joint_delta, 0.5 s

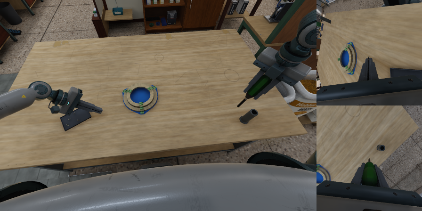R joints 63 82 -58 134 -89 96 -73, 394 -418 259, 0 0 -100, -82 -57 0, 34. L joints 50 64 -76 102 -72 51 -132, 500 269 56, -1 -65 -76, -48 67 -56, 2. Torso joints 751. Camera 121 -8 699, 50 -6 -86, -11 -99 0

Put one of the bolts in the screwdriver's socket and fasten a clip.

R568280457543499575606490 L397469538446814464557498 T497
